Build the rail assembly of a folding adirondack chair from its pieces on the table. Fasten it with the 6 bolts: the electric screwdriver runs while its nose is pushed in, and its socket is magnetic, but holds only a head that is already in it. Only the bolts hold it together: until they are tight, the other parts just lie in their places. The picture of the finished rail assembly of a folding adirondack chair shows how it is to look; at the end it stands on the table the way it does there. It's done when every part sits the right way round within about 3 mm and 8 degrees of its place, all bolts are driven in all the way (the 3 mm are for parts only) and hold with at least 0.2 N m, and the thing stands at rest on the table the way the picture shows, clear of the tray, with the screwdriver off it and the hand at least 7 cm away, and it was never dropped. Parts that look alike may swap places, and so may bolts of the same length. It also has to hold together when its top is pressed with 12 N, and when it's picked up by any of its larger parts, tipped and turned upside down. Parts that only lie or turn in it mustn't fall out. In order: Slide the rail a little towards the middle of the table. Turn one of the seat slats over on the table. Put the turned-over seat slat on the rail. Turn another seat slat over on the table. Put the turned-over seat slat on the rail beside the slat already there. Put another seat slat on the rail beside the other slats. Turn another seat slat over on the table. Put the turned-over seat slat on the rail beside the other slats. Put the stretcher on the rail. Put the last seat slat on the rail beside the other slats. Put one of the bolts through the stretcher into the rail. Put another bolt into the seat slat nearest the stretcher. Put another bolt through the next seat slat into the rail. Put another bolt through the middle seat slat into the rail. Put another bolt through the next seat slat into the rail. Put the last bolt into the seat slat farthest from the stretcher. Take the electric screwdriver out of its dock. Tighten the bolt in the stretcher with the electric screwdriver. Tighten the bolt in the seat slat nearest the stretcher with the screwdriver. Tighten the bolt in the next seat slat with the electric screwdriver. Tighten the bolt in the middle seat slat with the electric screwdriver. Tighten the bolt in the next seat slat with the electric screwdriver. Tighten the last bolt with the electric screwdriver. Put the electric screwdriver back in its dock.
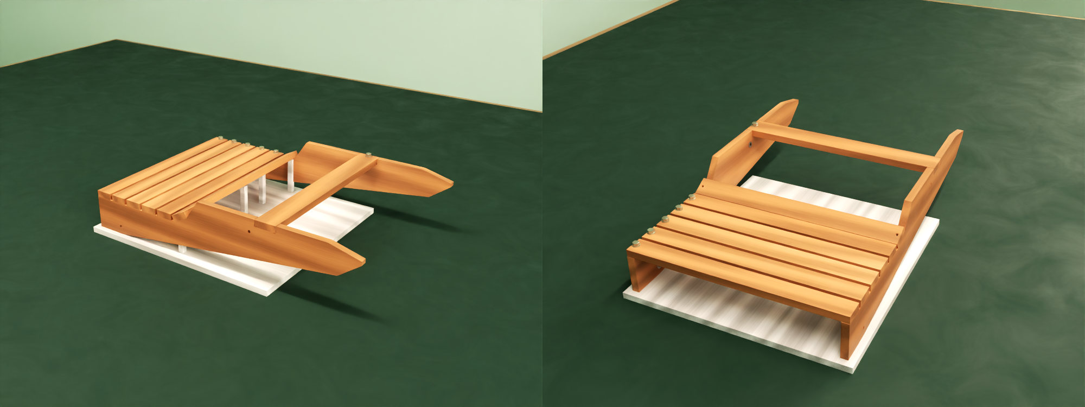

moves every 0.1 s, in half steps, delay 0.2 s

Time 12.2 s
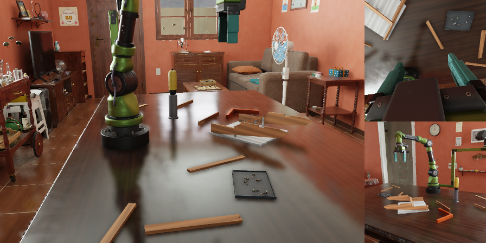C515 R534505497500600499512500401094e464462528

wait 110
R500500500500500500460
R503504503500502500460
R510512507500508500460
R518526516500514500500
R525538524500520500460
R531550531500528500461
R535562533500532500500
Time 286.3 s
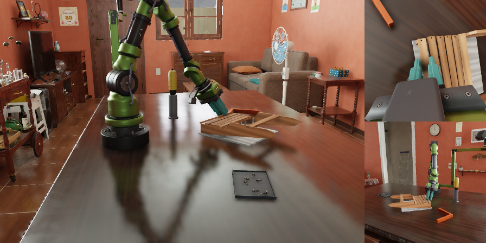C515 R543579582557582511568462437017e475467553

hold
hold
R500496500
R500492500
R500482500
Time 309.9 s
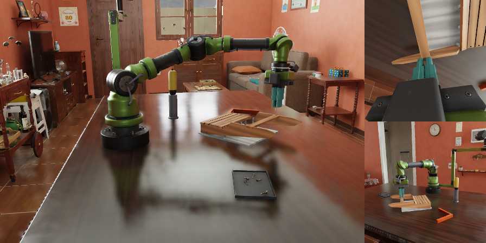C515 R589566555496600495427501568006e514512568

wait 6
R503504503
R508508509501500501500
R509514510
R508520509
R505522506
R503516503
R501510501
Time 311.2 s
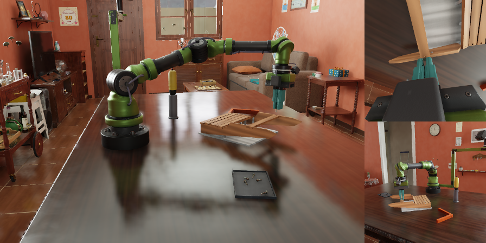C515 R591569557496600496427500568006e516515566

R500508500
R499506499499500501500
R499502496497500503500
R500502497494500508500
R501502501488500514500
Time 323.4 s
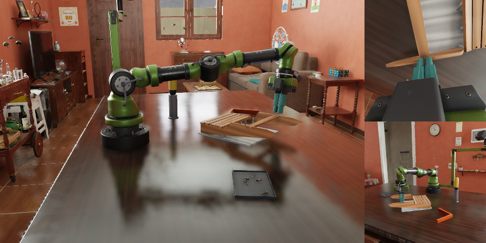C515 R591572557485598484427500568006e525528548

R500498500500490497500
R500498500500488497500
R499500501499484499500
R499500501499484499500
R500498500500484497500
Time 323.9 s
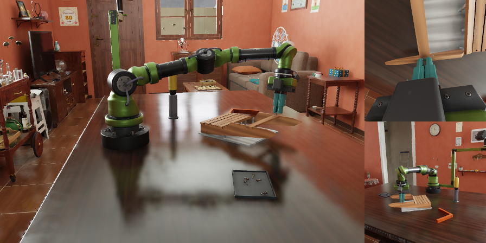C515 R591572557487598483421501562006e521522560

R501498501500484497500
R499500501500484497500
R499500501499486499500
R500500500499492499500
R500500500
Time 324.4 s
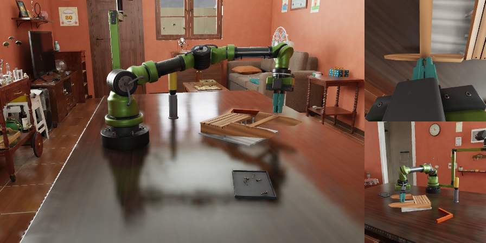C515 R591572558492598481413503549006e517519567

hold
hold
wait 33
R501502501
R503502503
R506504503
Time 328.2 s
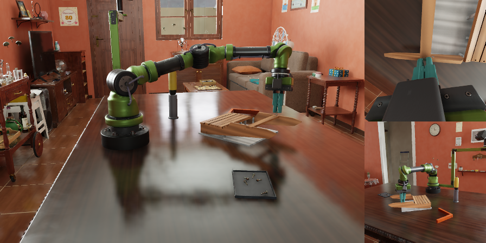C515 R591572558493598480412503547006e517519567

R504506502
R503506500
R503506500
hold
R499502499
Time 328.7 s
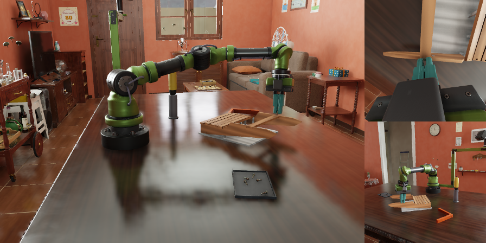C515 R592573558493598480412503547006e518521566

R499504499
R499504499
R499502499
R499502496
hold
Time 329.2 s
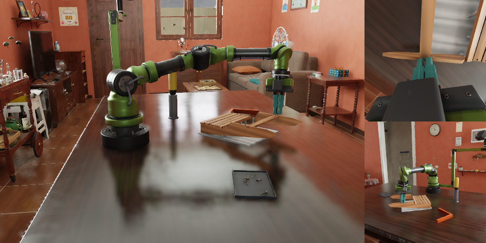C515 R591574558493598480412503547006e518520567

hold
R500502497499500501514
R500502497499500501504
hold
R499498499
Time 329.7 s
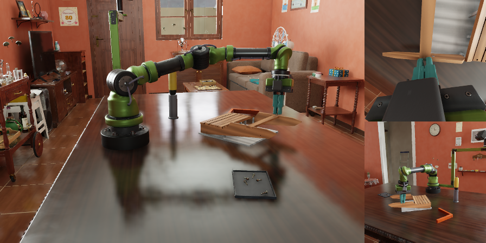C515 R591574558493598481412503547006e518520567

R500494500
R501484501
R501474501
R500472500
R500476497
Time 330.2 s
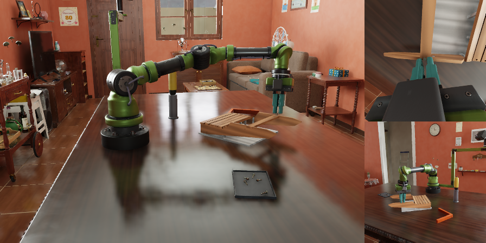C515 R591572558493598480412503547010e518519565

R500486500
hold
hold
hold
hold
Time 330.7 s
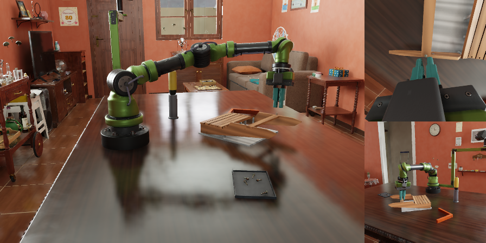C515 R591567558493598480412503547010e518518564

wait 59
R499500496501502499526
R495498486503502494500
R489494470505504490500
R481492450509506486500
R475494431514510479500
R472494420515512475500
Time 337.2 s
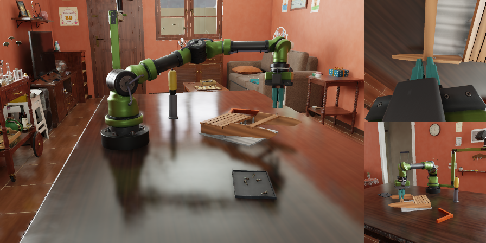C515 R589567551499599485414507550024e513512571

R470496414517512477500
R468498410518512475500
R467500408518512475500
R464500408519512477500
R464502408519512477500
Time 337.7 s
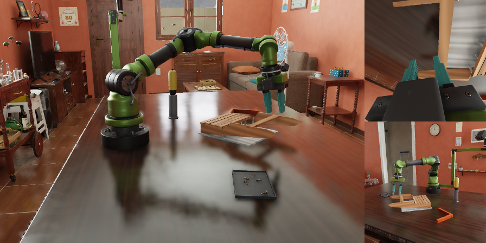C515 R581566528521598500423517561036e506502574

R466504409519512477500
R467508411521512478500
R466508409522510477500
R466508409524510478500
R466508409524510478500
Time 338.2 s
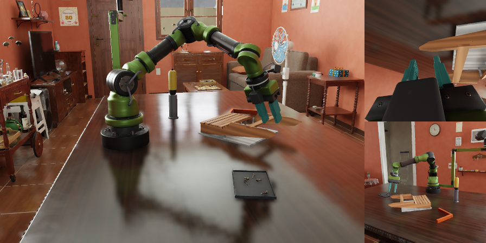C515 R571567504543589516434519573036e508493558

R464508411524510478500e517494400
R465508412524510478500
R467510411525508480500
R467508408525508480500
R464510408525508480500
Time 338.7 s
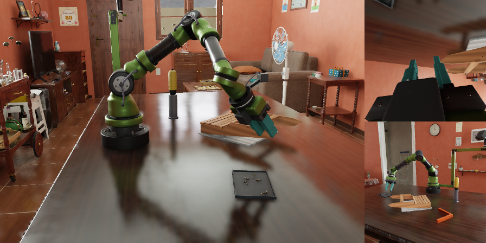C515 R562570480562573530444513582036e512492529

R466516409526508481500
R465520415525508483500
R468524426522506485500
R474528442516504488500
R483532461510504491500
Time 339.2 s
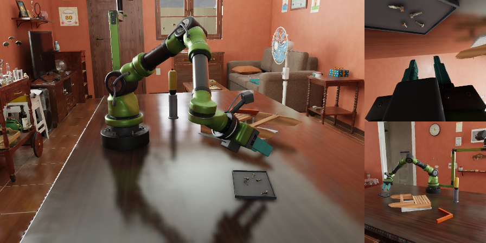C515 R553574457575553541451502587036e506500497

R491530478506502495500
R498524491
R500514497
hold
hold
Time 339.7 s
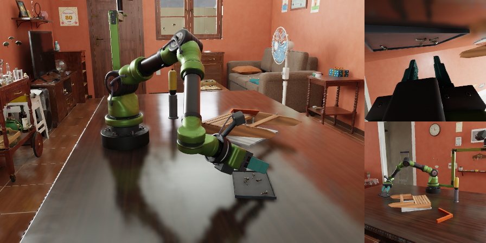C515 R551581451578547542453499588036e504507488

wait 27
R500502500500500500477
R500504500
R500510500500498500500
R501516499499496501500
R501522499499496501500
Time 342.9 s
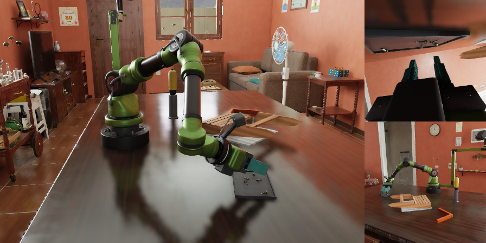C515 R551582451578547542452499588036e504508488

R499522499
R499518499500498500500
R499516499
R500514500
R501508499
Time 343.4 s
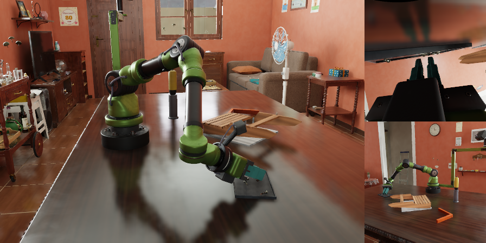C515 R551587451576548544450500586013e505512486

R500504500
hold
hold
R500504500501500501487
hold
hold
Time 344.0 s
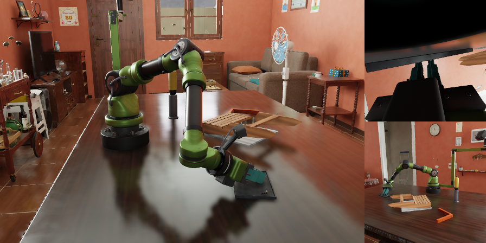C515 R551588451576547544450500587013e505513486

hold
hold
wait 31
R500504503
R500498503
R498488504
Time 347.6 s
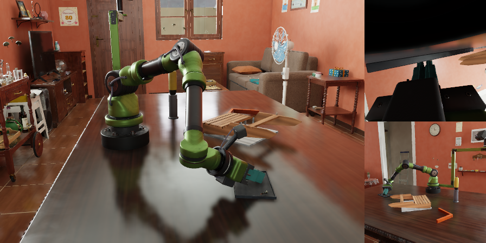C515 R551588450576547544450500587006e505513486

R502470511497500503500
R506456521496498504500e511462539
R508448541494498508500
R509446560490498512500
R510450575487496515500
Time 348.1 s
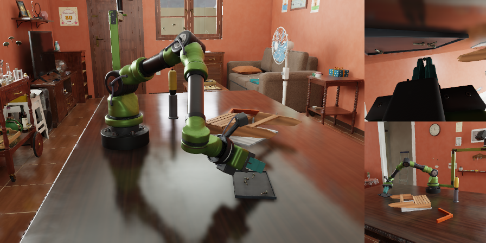C515 R552579456574552543449500586006e507505494

R511456585485496516500
R512462592484496518500
R513466594484494518500
R513470594485494519500e489464618
R512474595485496519500
